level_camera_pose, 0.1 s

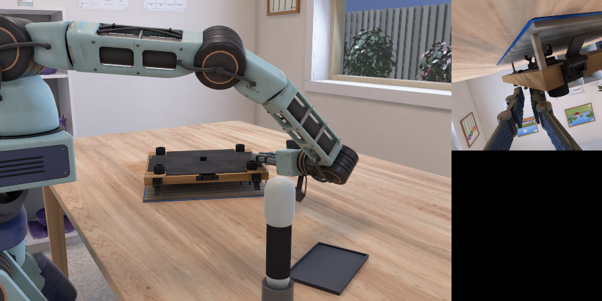R 92 297 1143, -52 16 84, -85 -1 -52, 13. Base. Camera 375, 0 24 97, 100 1 0
R523574536448516584415499448013 B500500500

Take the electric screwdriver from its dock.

R523571536448516584415499448053
